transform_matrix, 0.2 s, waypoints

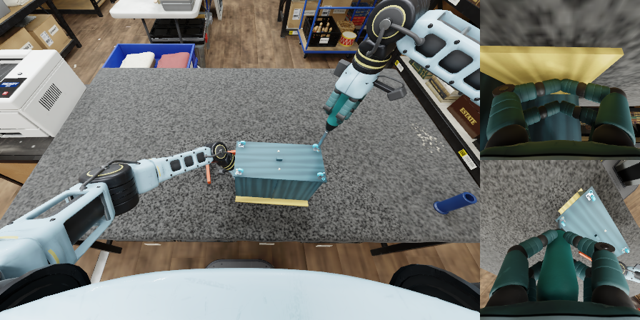R 488 -254 1096, 1 1 -100, -70 72 0, 7, tips 22 -11 128, 19 12 129, -19 6 127, -19 -8 128. L 464 -62 773, -4 -66 -75, 100 -6 0, 0, tips 19 6 106, 19 -5 106, -19 -6 108, -19 6 108. Base. Head 0 58. Camera 120 -2 1459, 53 0 -85, 0 -100 0
right matrix: -0.717 -0.697 0.013 0.488 -0.696 0.718 0.012 -0.254 -0.017 0.000 -1.000 1.096; gripper: 0.007; thumb: 0.022 -0.011 0.128; index: 0.019 0.012 0.129; middle: -0.019 0.006 0.127; ring: -0.019 -0.008 0.128
left matrix: 0.044 0.998 -0.039 0.464 0.749 -0.059 -0.660 -0.062 -0.662 0.000 -0.750 0.773; gripper: 0.000; thumb: 0.019 0.006 0.106; index: 0.019 -0.005 0.106; middle: -0.019 -0.006 0.108; ring: -0.019 0.006 0.108
base: 0.000 0.000 0.000
head: 0.001 1.013

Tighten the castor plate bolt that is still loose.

right matrix: -0.718 -0.696 0.008 0.489 -0.696 0.718 0.013 -0.254 -0.015 0.004 -1.000 1.094; gripper: 0.000; thumb: 0.019 0.010 0.117; index: 0.019 -0.021 0.107; middle: -0.019 -0.021 0.107; ring: -0.019 0.021 0.108
left matrix: 0.042 0.998 -0.042 0.463 0.745 -0.059 -0.664 -0.060 -0.666 -0.004 -0.746 0.767; thumb: 0.019 0.004 0.106; index: 0.019 -0.001 0.105; middle: -0.019 -0.002 0.105; ring: -0.019 0.002 0.105
